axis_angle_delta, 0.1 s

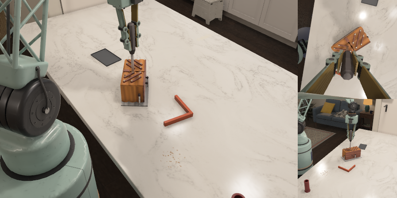R 569 -94 256, -2 -6 -100, 87 -48 1, 28. Base. Camera -384 -426 822, 73 20 -65, 26 -97 0

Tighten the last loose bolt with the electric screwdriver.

position: 0.0 0.0 0.2; gripper: 0.0
base: 0.0 0.0 0.0
